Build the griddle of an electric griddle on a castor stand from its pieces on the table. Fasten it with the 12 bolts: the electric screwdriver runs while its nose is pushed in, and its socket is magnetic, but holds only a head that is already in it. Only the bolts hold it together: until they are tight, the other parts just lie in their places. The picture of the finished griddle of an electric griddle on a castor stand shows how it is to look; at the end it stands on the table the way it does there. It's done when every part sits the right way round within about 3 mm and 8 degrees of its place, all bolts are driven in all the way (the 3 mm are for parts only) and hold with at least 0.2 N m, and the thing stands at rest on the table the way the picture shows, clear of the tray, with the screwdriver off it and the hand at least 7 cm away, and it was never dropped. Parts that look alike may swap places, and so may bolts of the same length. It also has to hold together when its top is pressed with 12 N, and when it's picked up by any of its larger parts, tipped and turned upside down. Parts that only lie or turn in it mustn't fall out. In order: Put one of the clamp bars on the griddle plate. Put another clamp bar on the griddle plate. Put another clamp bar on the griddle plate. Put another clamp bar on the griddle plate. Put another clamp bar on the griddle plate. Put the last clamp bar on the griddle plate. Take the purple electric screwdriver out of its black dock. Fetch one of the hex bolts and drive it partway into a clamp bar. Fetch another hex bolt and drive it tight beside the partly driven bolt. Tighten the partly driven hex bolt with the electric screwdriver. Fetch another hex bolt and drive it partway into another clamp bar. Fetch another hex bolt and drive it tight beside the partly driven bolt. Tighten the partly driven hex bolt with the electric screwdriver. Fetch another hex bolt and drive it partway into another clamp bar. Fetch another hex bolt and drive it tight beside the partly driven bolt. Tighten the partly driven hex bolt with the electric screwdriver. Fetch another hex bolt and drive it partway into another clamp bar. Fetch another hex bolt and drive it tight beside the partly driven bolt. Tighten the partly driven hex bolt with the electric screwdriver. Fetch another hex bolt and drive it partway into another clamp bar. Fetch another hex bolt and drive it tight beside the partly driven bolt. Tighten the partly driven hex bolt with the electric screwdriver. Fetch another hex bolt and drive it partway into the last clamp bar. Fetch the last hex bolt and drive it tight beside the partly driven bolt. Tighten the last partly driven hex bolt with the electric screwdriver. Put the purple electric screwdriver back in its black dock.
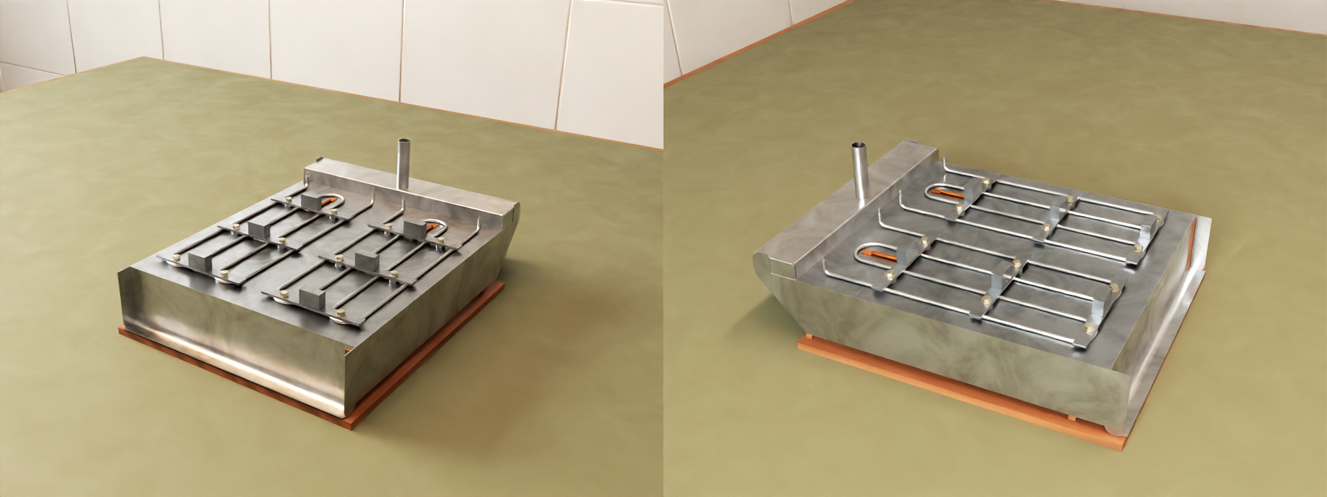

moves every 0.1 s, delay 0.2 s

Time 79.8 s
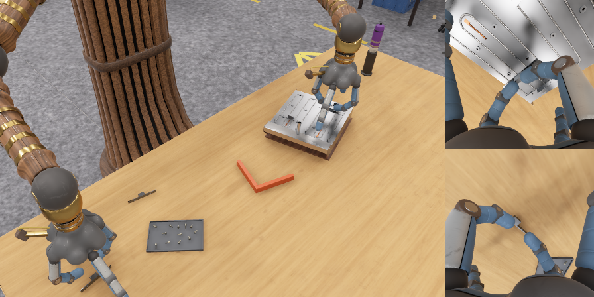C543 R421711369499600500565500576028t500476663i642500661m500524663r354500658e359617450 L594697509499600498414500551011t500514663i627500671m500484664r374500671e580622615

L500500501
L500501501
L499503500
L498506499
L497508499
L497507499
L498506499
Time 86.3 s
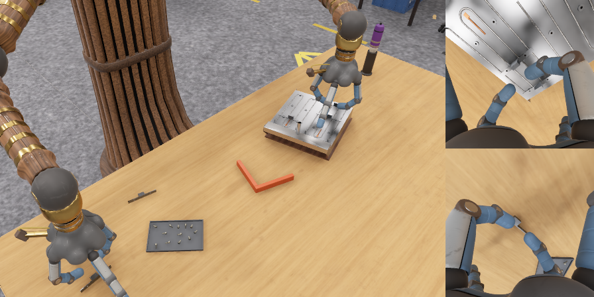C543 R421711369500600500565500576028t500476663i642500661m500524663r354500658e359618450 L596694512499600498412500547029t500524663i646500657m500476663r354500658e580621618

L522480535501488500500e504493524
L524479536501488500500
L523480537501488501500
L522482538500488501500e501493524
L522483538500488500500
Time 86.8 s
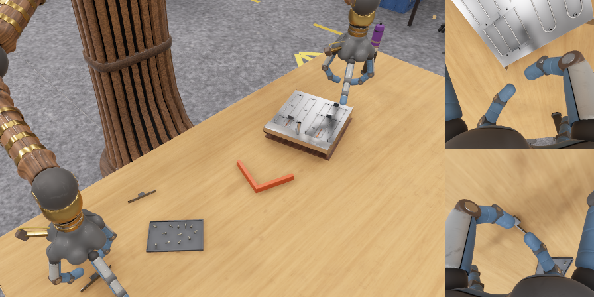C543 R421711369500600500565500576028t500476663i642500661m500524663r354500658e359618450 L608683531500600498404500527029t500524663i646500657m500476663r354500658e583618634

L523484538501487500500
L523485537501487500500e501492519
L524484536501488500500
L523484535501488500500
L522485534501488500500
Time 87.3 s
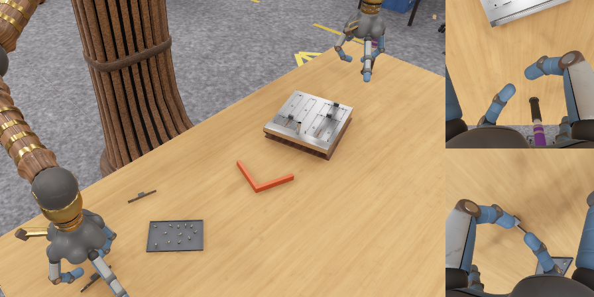C543 R422711369499600500565500576028t500476663i642500661m500524663r354500658e359617450 L621674551499600498400499503029t500524663i646500657m500476663r354500658e583614649

L522485536501489500500e499491516
L523485537500488500500
L523484538500488500500e499490516
L523484538501488500500
L523484537501488500500
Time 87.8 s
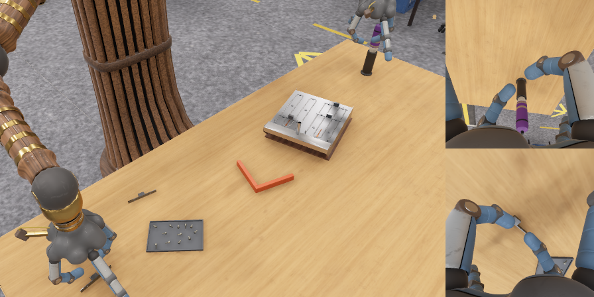C543 R422711369499600500565500576028t500476663i642500661m500524663r354500658e359617450 L634666570499600499402499480029t500524663i646500657m500476663r354500658e582611660

L523485535501488500500e500489511
L522484535501488499500
L520486535501488499500
L519490534500489499500e498492508
L518495531500490500500
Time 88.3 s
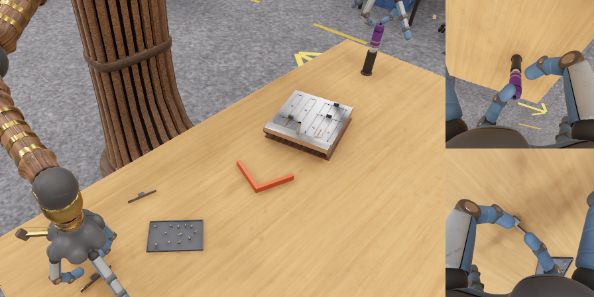C543 R422711369499600500565500576028t500476663i642500661m500524663r354500658e359618450 L647658589500600500409499458029t500524663i646500657m500476663r354500658e581605669

L514498523501492500500
L508501515501495499500
L503500507
hold
L499499500500500500500
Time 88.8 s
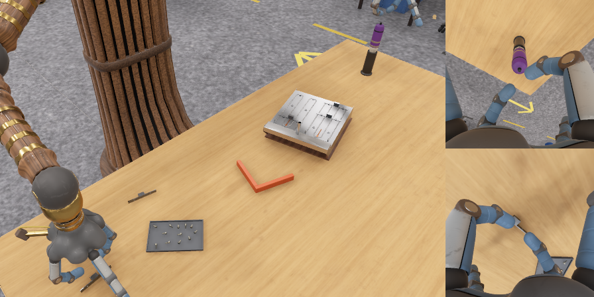C543 R422711369499600500565500576028t500476663i642500661m500524663r354500658e359617450 L656655603500600500418500443029t500524663i646500657m500476663r354500658e580603673

hold
hold
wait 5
Rt500499500m500502500
R500501500t500498500
R500504500
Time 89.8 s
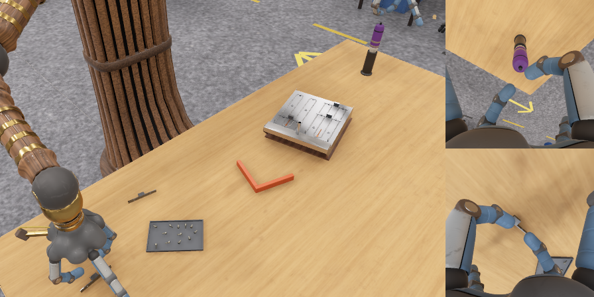C543 R422711369499600500565500576028t500476663i642500661m500524663r354500658e359617450 L656656604500600500418500443029t500524663i646500657m500476663r354500658e580603673

R500508501
R500512501m500501500
R500514500500501500500
R501514499
R502511498
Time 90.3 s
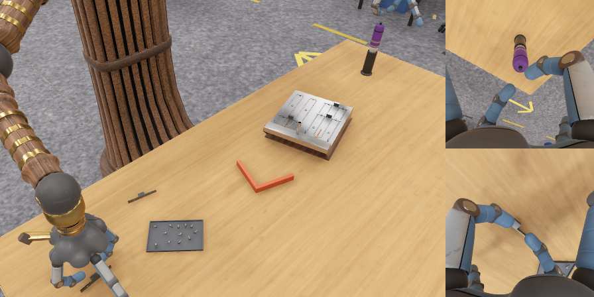C543 R422716369499600500565500576032t500474663i642500661m500526663r354500658e361619450 L656656604500600500418500443029t500524663i646500657m500476663r354500658e580603673

R502507498
R502503498
R503500498
R504499497
R504498496
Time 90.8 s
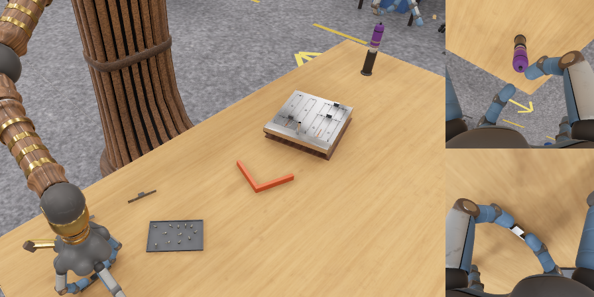C543 R423720368499600500566500575032t500474663i642500661m500526663r354500658e365621450 L656656604500600500418500443029t500524663i646500657m500476663r354500658e580603673

R503497497
R503496497
R503496498
R502497499
hold
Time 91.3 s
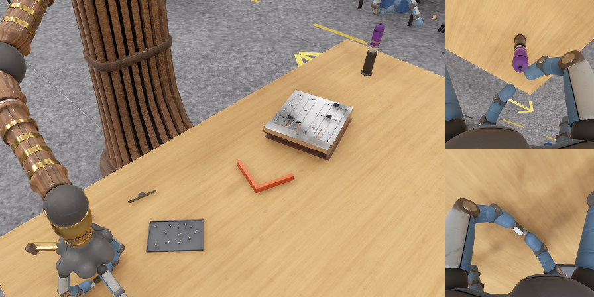C543 R426719365499600500566500575032t500474663i642500661m500526663r354500658e369621449 L656656604500600500418500443029t500524663i646500657m500476663r354500658e580603673

hold
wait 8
R499498500
hold
hold
R499499501t500502500i503500497m500498500
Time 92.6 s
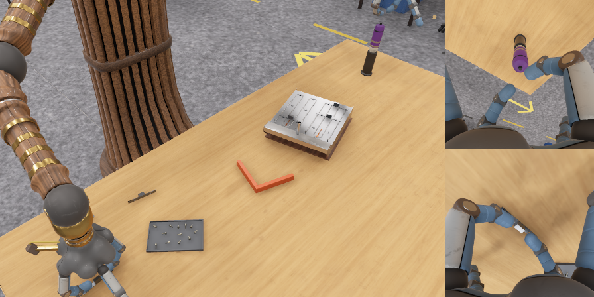C543 R426719365499600500566500575032t500474663i642500661m500526663r354500658e370620449 L656656604500600500418500443029t500524663i646500657m500476663r354500658e580603673

Rt500505500m500495500
hold
Rt500504500i504500496m500495500
Rt500504500m500495500
Rt500504500m500495500
Rt500505500m500495500
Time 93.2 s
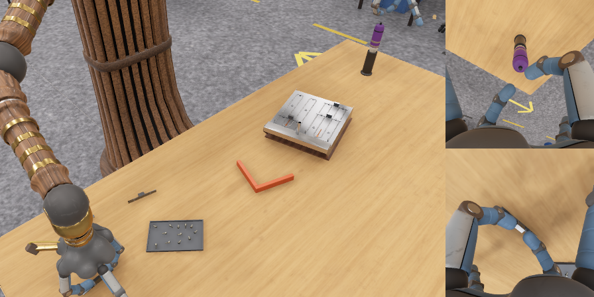C543 R426719365499600500566500575022t500480663i641500662m500521663r354500658e369620449 L656656604500600500418500443029t500524663i646500657m500476663r354500658e580603673

Rt500505500m500495500
Rt500502500m500495500
Rt500501499i504500496m500498498r501500501
Rt500502498i501500499m500496496r505500504
Ri498500501r507500506
Rt500504498i497500502m500495498r508500506
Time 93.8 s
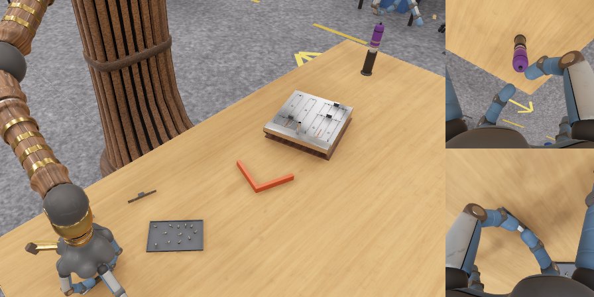C543 R426718365499600500566500575012t500484663i641500662m500516664r354500658e369620449 L656656604500600500418500443029t500524663i646500657m500476663r354500658e580603673

Ri498500501m500496498r508500506
Ri501500499r508500506
Ri503500498r508500505
Rr506500504
Rr504500503
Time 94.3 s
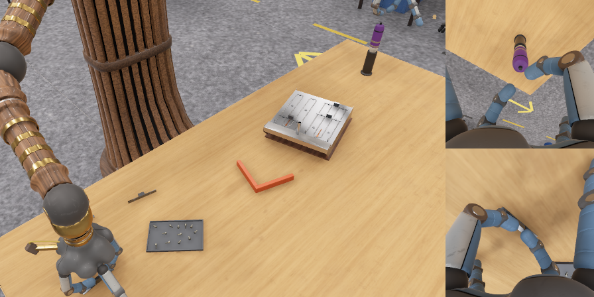C543 R426718365499600500566500575011t500484663i632500669m500515663r364500666e369620449 L656656604500600500418500443029t500524663i646500657m500476663r354500658e580603673

Rr503500502
R499500501
R499498501r501500500
R500494502r501500500
R502489504500501500500
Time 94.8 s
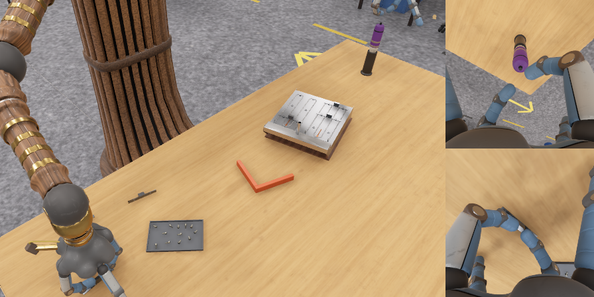C543 R426718365499600500566500575011t500485663i635500667m500515663r373500672e369620449 L656656604500600500418500443029t500524663i646500657m500476663r354500658e580603673

R505485507500502500500e497493497
R513484515500504500500
R520484523500506500500
R526487531500507500500
R530490536501508500500e500502501
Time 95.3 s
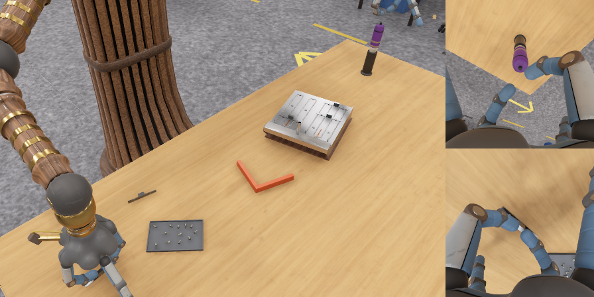C543 R429713368499600500569501573011t500485663i635500667m500515663r374500672e366618448 L656656604500600500418500443029t500524663i646500657m500476663r354500658e580603673

R532493538501509500500
R532494537501509500500m500496498
R531495536501509500500e509506501
R530495535500509499500
R531495536500509499500
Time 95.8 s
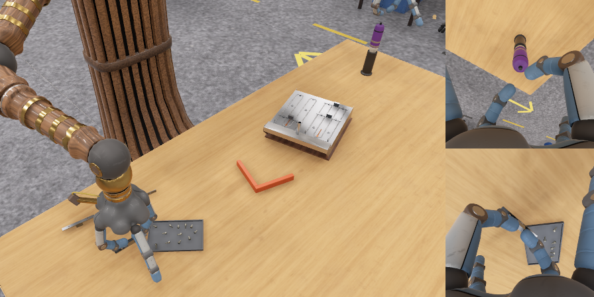C543 R446708387499600499579502561011t500485663i635500667m500516663r374500672e364620450 L656656604500600500418500443029t500524663i646500657m500476663r354500658e580603673

R532494538501509500500e516506499
R533494538501509500500
R532494537501509500500
R533495537501509500500e523506499
R532496536500509500500
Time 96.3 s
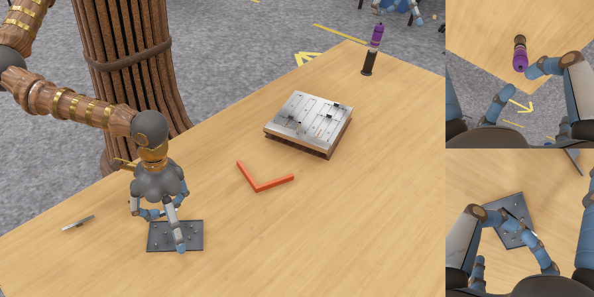C543 R464705407499600499589502546011t500485663i635500667m500516663r374500672e369624450 L656656604500600500418500443029t500524663i646500657m500476663r354500658e580603673

R533496537500508500500
R533495538501509500500
R533495538500509499500e529506501
R532496538500509499500m500495497
R532496537500509500500
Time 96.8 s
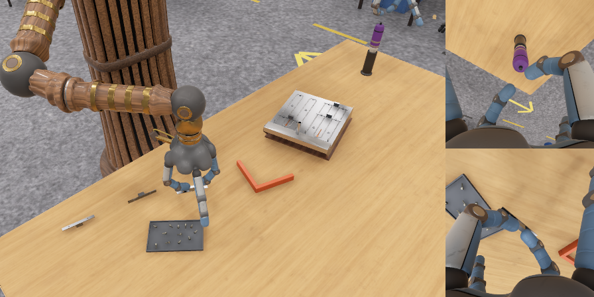C543 R483702427498600499596502529011t500485663i635500667m500516663r374500672e381628450 L657656604500600500418500443029t500524663i646500657m500476663r354500658e580603673

R532495537500509500500
R531496537500509499500e532505504
R530497536500509499500
R531496535500509500500
R532496536500509500500
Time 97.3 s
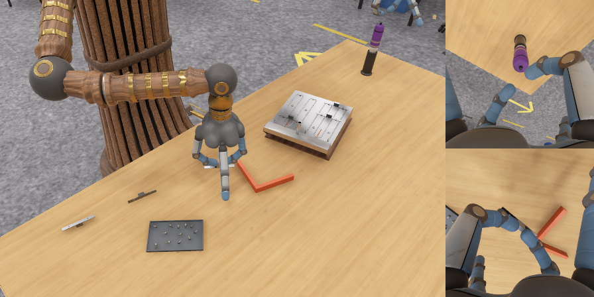C543 R501700447499600498599502512011t500485663i635500667m500516663r374500672e397632452 L657656604500600500418500443029t500524663i646500657m500476663r354500658e580603673

R532495536500509499500e537502510
R531495536500509499500
R532496536500509499500
R532497538500509499500e540501514
R532494538500509499500
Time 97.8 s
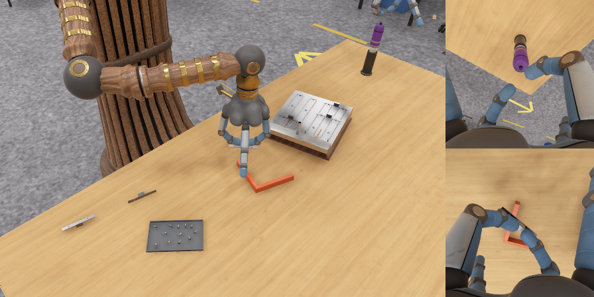C543 R519698466498600498600501493011t500485663i635500667m500516663r374500672e416634457 L657656604500600500418500443029t500524663i646500657m500476663r354500658e580603673

R532492538500509499500
R531494536500508499500
R530495534500508499500e538495518
R530496535500509499500
R531496536499509499500
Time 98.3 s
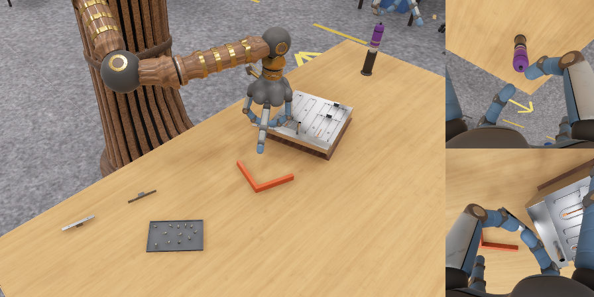C543 R538696487498600498597501476011t500485663i635500667m500516663r374500672e437634465 L657656604500600500418500443029t500524663i646500657m500476663r354500658e580603673

R532496538499509499500e539493526
R532497538500509499500
R531499538500509499500
R528501536500508499500
R524503530500507498500e527493526
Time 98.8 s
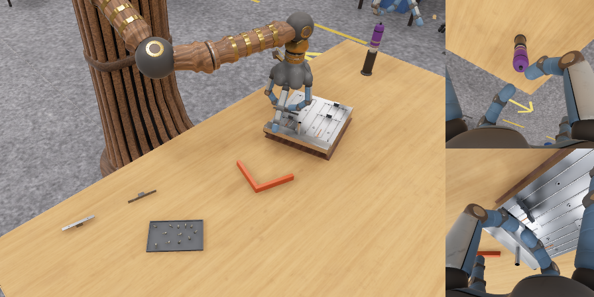C543 R556694507498600498591501459011t500485663i635500667m500515663r374500672e458631478 L657656604500600500418500443029t500524663i646500657m500476663r354500658e580603673

R517506521499505498500
R509505511500503499500
R502504503
R499501500500500499500
hold
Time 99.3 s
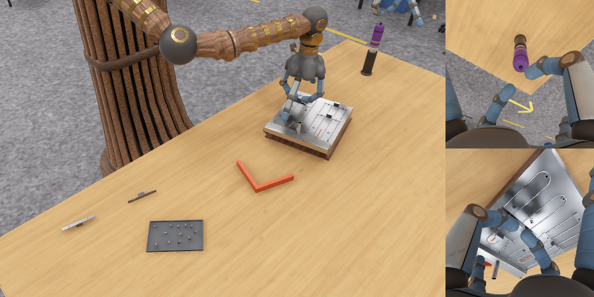C543 R569697521498600498586501449011t500485663i635500667m500515663r374500672e470628490 L657656604500600500418500443029t500524663i646500657m500476663r354500658e580603673

R498499500500500499500
hold
hold
hold
hold
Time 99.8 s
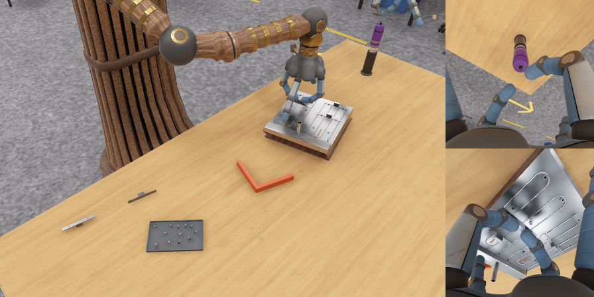C543 R569697521499600498586500449011t500485663i635500667m500515663r374500672e470629490 L657656604500600500418500443029t500524663i646500657m500476663r354500658e580603673

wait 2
R499499500
hold
R499500500
R499501500
R500504501
R500507502
R500507503
R500506502
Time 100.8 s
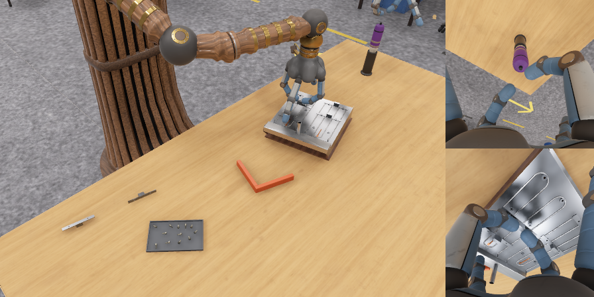C543 R569699521499600498586500449011t500485663i635500667m500515663r374500672e470629491 L657656604500600500418500443029t500524663i646500657m500476663r354500658e580603673

R500505501
R499505500m500495496
R498503500
hold
R498500501m500495497
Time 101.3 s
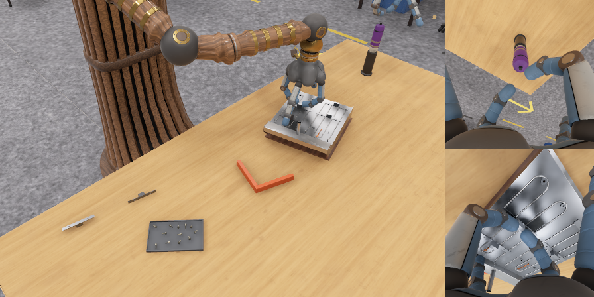C543 R570703522498600498586500449011t500485663i635500667m500515663r374500672e470631493 L657656604500600500418500443029t500524663i646500657m500476663r354500658e580603673

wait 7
Rt500501499m500498499
Rt500499500m500501500
hold
Rt500498500m500502500
Rt500497500m500503500
Rt500496500m500504500
Rt500493500i505500496m500508500r491500494
Rt500494500i507500494r487500491
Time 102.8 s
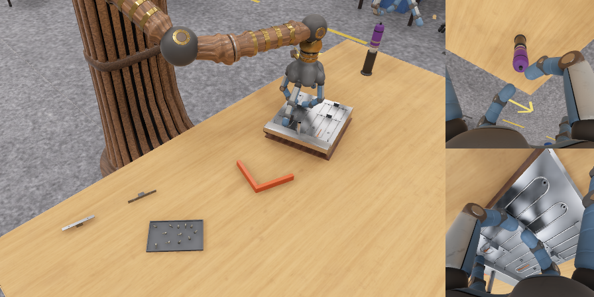C543 R570703522499600498586500449014t500483663i635500667m500517663r374500672e470631493 L657656604500600500418500443029t500524663i646500657m500476663r354500658e580603673

Ri506500495r487500491
Ri505500496r490500493
Ri505500496r493500495
Ri505500496r495500496
Ri505500496r497500497
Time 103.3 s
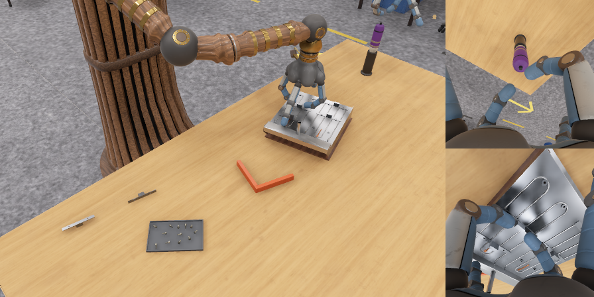C543 R570703522499600498586500449029t500476663i639500664m500524663r360500662e470631493 L657656604500600500418500443029t500524663i646500657m500476663r354500658e580603673

R499498500
R499494500
R498490499
R495486496500499500500
R489483493500498500500
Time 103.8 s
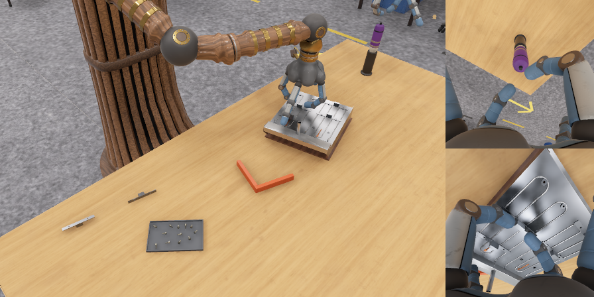C543 R570702522499600498586500449029t500476663i645500658m500524663r355500658e470631492 L657656604500600500418500443029t500524663i646500657m500476663r354500658e580603673

R480483486500496500500e489497481
R471485478500494501500
R466488474500494501500
R464493473501494501500 L498498500
R463496472501493501500e469505476
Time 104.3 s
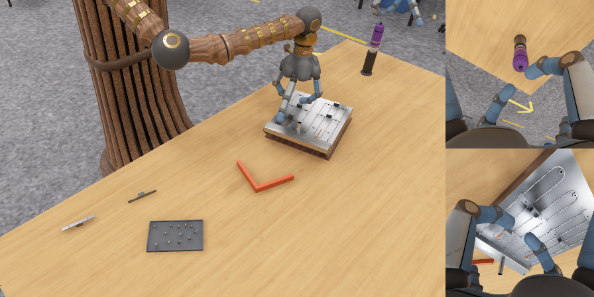C543 R562694516499600497589500454029t500476663i646500658m500525663r354500657e464630483 L657656604500600500418500443029t500524663i646500657m500476663r354500658e580603673

R462497472500493501500
R461498471500493501500
R461501471501493501500e466505479
R460502472501492501500
R460502471500492501500
